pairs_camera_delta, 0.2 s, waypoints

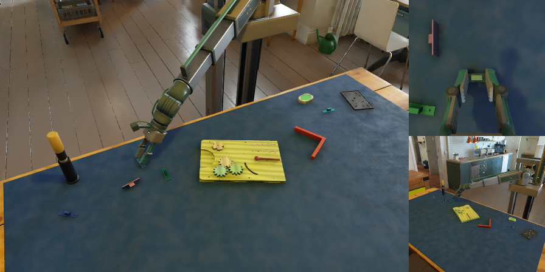R -240 80 1161, -49 82 28, -57 -55 61, 28. Base. Camera 872, 0 -74 -67

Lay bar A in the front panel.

position x=-2 y=+5 z=+2 grip=-14
